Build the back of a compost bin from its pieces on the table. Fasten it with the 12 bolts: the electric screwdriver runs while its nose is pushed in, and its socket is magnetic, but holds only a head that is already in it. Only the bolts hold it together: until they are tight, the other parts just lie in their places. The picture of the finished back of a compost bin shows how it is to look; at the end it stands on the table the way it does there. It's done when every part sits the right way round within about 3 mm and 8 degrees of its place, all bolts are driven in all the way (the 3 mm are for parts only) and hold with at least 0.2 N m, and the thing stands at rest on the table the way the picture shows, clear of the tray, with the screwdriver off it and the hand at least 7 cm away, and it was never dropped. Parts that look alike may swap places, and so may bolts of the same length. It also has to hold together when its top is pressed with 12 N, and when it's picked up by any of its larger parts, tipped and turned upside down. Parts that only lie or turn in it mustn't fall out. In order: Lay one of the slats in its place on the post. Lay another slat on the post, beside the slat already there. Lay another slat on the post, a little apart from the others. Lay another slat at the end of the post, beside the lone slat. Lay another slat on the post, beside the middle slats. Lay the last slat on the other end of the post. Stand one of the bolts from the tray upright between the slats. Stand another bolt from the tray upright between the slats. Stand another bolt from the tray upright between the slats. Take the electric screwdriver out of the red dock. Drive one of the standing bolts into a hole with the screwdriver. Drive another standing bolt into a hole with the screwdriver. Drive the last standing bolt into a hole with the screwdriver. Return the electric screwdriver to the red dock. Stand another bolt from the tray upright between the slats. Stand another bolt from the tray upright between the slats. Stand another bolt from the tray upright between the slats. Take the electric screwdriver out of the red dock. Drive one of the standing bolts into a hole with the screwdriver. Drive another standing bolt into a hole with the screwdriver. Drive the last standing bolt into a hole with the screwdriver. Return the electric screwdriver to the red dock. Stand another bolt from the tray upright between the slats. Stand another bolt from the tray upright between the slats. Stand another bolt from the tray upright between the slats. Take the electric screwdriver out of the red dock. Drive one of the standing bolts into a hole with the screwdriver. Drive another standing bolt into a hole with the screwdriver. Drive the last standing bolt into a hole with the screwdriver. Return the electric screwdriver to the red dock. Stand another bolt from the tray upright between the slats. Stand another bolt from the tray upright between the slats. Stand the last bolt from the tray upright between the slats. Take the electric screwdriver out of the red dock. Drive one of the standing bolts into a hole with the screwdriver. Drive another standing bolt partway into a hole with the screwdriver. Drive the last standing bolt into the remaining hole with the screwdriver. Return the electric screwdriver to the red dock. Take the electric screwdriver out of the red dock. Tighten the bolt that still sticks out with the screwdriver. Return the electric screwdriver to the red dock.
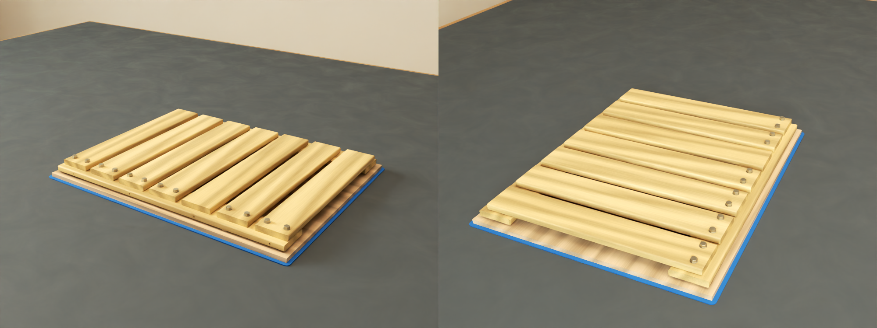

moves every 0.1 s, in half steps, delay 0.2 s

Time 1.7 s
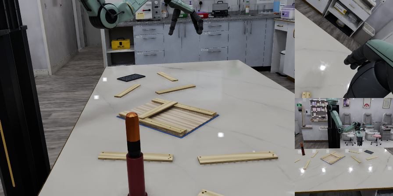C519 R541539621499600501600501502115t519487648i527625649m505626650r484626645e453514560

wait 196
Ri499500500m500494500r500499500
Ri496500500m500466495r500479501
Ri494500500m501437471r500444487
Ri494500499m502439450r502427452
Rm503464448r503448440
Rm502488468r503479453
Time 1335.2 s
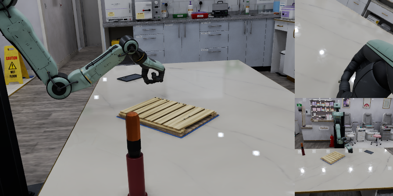C519 R501598594495596527596497528000t522549629i525564631m508553580r487550571e400583547

R522502400506532501500
R525502401506534501500
R525504401506534501500
R525504401504532499500
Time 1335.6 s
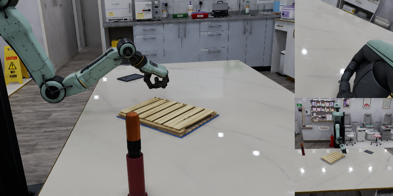C519 R506598572502595533600497502000t522549629i525564631m508553580r487550571e397584541

R525502401504532499500
R523500402506534498500
R522500403506534498500
R523502405506534498500
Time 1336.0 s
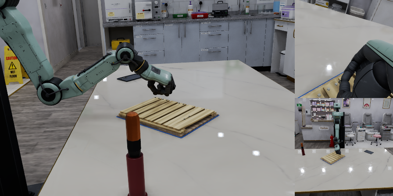C519 R512598550511593536597497477000t522549629i525564631m508553580r487550571e397584536

R524504406505534496500
R524506406503532498500
R525506403503532498500
R524506406505534496500
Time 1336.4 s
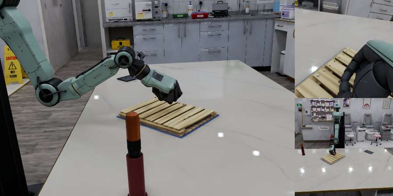C519 R517599529522591536588498453000t522549629i525564631m508553580r487550571e399583532

R522508410505532496500
R519508420504528495500
R515506441502522496500
R511502464500514497500
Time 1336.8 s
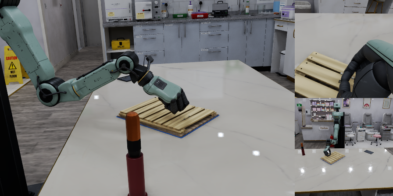C519 R523600508532588534574499433000t522549629i525564631m508553580r487550571e402581527

R505500484
hold
hold
hold
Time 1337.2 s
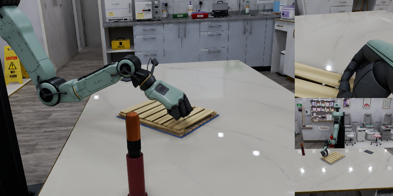C519 R525601500537587532568498427000t522549629i525564631m508553580r487550571e403581526

hold
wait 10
Rt501503498
hold
hold
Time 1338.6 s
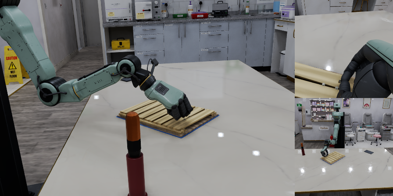C519 R525601501537588532568498427000t522549629i525564631m508553580r487550571e402581526

R501500502
R509506508
R517512515
R520516520
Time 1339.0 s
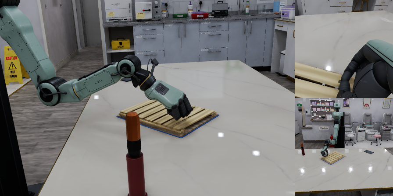C519 R525601501537587532568498427000t522549629i525564631m508553580r487550571e403581526

R521516521
R515514516
R508510507
hold
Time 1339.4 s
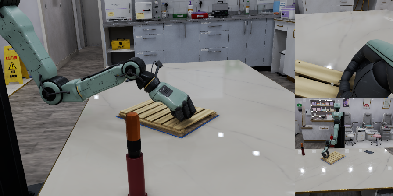C519 R530605505536588532568498427000t522549629i525564631m508553580r487550571e405580528

R500502500
hold
hold
hold
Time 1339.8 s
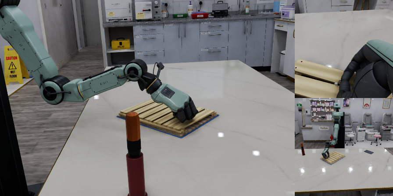C519 R530606506537588532568498427000t522549629i525564631m508553580r487550571e405580528

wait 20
Ri501498499
Rt500501499i500499499
Rt500499500i500501500
hold
Rt500499500i500501500
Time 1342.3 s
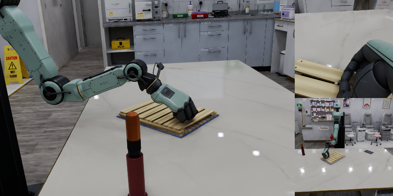C519 R530606506537588532568498427000t522549628i525564630m508553580r487550571e405580528

Rt500497500i499503500m500500502r500499502
Rt500497500i499504500
Rm500500503r500499504
Rm500500503r500499505
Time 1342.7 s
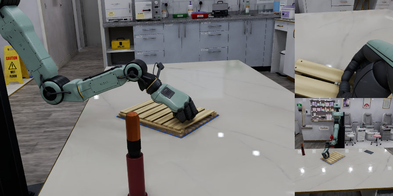C519 R530606506537588532568498427000t522546629i525567631m508553582r487549573e405580528

Rr500500505
Rm500500503
R500494500r500500502
R497488500m500500503
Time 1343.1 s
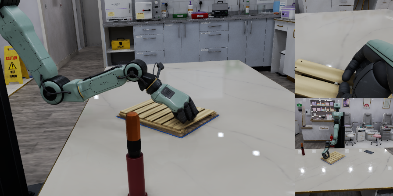C519 R530606506537588532568498427000t522545629i524569631m508553585r487549578e405580528

R491482492
R481480482m500500502
R479484479501500502500m500500502
R481488482
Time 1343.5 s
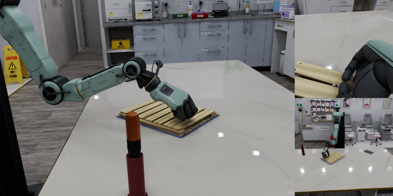C519 R528602504537588531568498427000t522545629i524569631m508553588r487548579e404580527

R489494488
hold
hold
hold
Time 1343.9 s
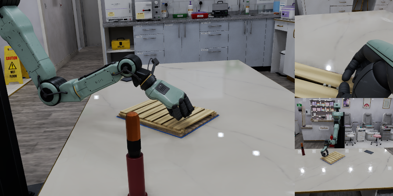C519 R525601501536588532568499427000t522545629i524569631m508553589r487548579e403581526

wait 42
R500492500
R498478501
R500468500
R500466500
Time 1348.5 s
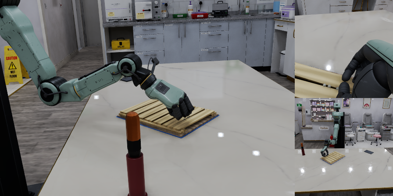C519 R525599501536588532568499427000t522545629i524569631m508553589r487548579e403580526

R500474500
R500488500
R500496500
hold
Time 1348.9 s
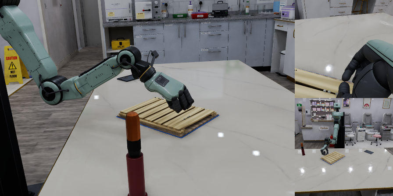C519 R525593501536588532568499427000t522545629i524569631m508553589r487548579e405580525

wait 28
Rt500499501i500501502m500500501
Rt501492508i498511511m499502508
Rt500474519i500531520m498514538
Rt501454519i504547516m497546556
Rt500456511i504542506m498562548
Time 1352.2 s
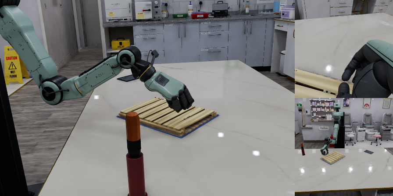C519 R525593501536588532568499427005t522540634i523576639m508553595r487548579e405580525

Rt498468501i507525498m502556523
Rt497485498m503532504
Rm503514499
Rt499498499m501506499
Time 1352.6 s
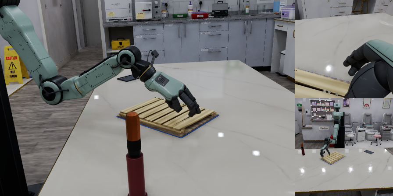C519 R525593501536588532568499427110t521491649i529624650m507617651r487548579e405580525

hold
hold
hold
R498496494498502501500t500508501i500495501m500497500
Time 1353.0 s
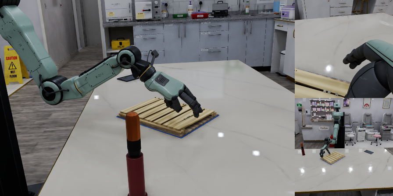C519 R525593501536588532568499427115t520487647i531625649m508626650r487548579e405580525

R491486479497504502500i500493501m500495500
R484472459496506505500t500510501i500491500m500493500
R478458439493508508500t499509500i500491500m500491500
R474448427493510510500t499510500i500490500m500490500
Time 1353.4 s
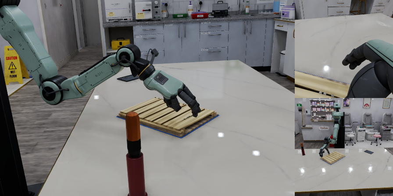C519 R523590496535589529566499425105t520496648i531617650m508621650r487548579e406579524

R472448421493512510500t500510500i500490500m500489500
R472450421493514510500t500511500i500489500m500489500
R471450419492514513500t500511500i500490500m500489500
R469450420492512513500t500511500i500489500m500489500
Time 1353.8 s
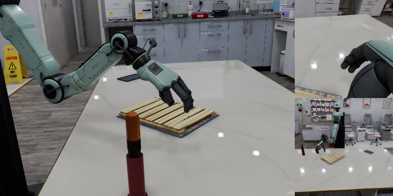C519 R517579479531593521559499419079t520508649i531604650m508608650r487548579e411575517

R469452420492512513500t500504500i500495500m500490500
R471454419492514513500t500503500i500496500m500495500
R471454419492514513500t500499500m500499500
R471454419492512513500t501511499i500493499m500496499r500500498
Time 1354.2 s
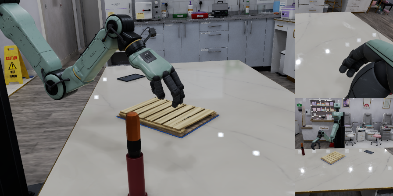C519 R510569460524596514550500414060t519517649i530595650m508596650r487548579e417568508

R471454419492512513500t501522497i499488499m500490498r500500496
R468452419494514512500t502526495i499487498m500487497
R469452416495514514500t499492501i500505501m500502501r500500502
R470452417495512514500i501510501
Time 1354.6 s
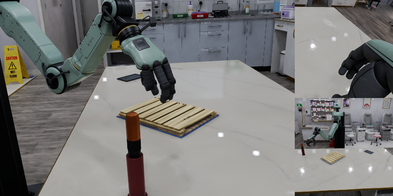C519 R503559442515599508541501409031t521536646i530584649m508587648r487548576e423559499

R471452419494512512500
R471454419494514512500
R471462419494512512500
R473472418496510511500
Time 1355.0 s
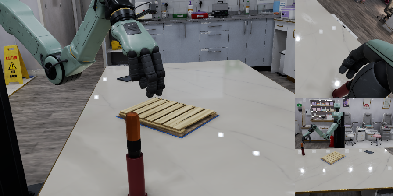C519 R496548423506600504532502405055t519519649i531594650m508593650r487548579e427548488

R474484419
R476494428498502501500
R479500446
R487502467
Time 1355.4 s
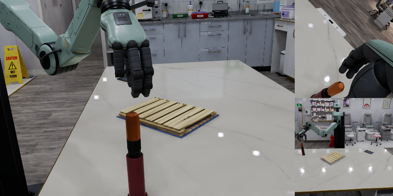C519 R489545405500600502527502404056t519518649i531594650m508593650r487548579e426539478

R495502486
hold
hold
hold
